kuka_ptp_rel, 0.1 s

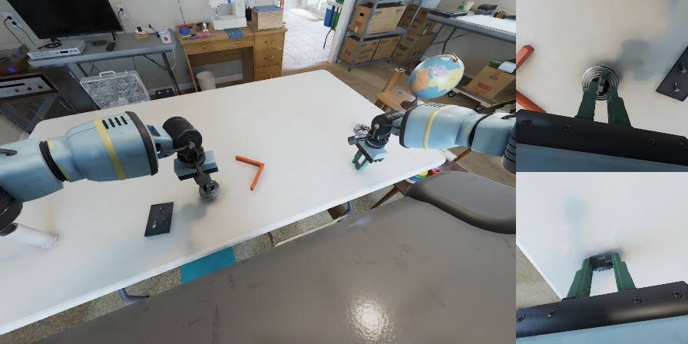R joints 105 70 -114 73 -82 59 -82, 457 -580 20, 0 0 -100, 99 -13 0, 30. L joints 112 13 -107 81 -89 72 -114, 522 31 99, 1 -2 -100, 5 100 -2, 17. Torso joints 437. Base. Head -20 53. Camera 167 -26 580, 56 -21 -80, -34 -94 0

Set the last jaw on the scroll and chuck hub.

R: PTP_REL {A1 1.45, A2 0.84, A3 0.61, A4 1.01, A5 -0.60, A6 1.93, A7 0.32}
R: GRIP(0.0)
L: PTP_REL {A1 -0.15, A2 1.23, A3 0.86, A4 1.04, A5 0.36, A6 -0.96, A7 5.53}
L: GRIP(21.2)
